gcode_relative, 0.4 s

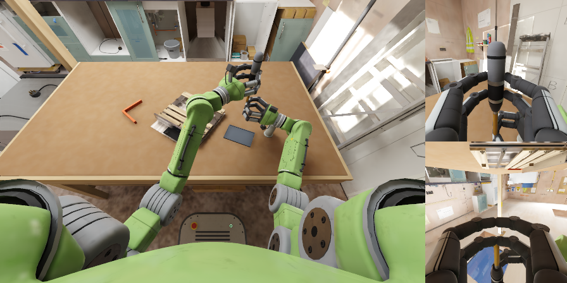R 594 -145 942, 50 86 8, -87 50 0, 0, tips 18 -6 129, 18 5 129, -18 7 130, -18 -7 130. L 587 -148 1095, 67 -74 2, -74 -67 -1, 23, tips 18 19 146, 18 -20 146, -18 -20 146, -18 20 145. Base. Head 0 58. Camera 102 -1 1417, 53 0 -85, 0 -100 0

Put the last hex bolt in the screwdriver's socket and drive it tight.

T2 G91 G1 X0.8 Y-0.3 Z2.4 A0.0 B0.0 C0.0 S8.5
